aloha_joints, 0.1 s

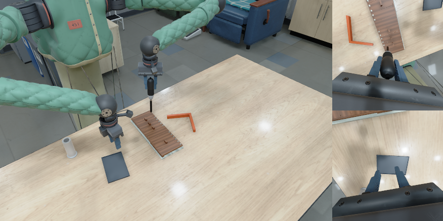R joints 98 43 -119 112 -93 64 -22, 698 -178 889, 0 3 -100, 100 0 0, 40. L joints 88 47 -97 130 -97 81 47, 568 108 983, 0 -6 -100, -60 -80 5, 32. Torso joints 723. Base. Camera 1422 -450 1693, -61 46 -65, 62 78 -2
[1.533, 0.813, -1.701, 2.270, -1.697, 1.408, 0.823, 0.29, 1.709, 0.759, -2.083, 1.956, -1.629, 1.116, -0.386, 0.36, 0.723, 0.000, 0.000, 0.000]

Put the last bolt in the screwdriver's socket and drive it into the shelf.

[1.522, 0.805, -1.725, 2.282, -1.725, 1.446, 0.952, 0.00, 1.720, 0.763, -2.087, 1.947, -1.627, 1.140, -0.400, 0.36, 0.722, 0.000, 0.000, 0.000]
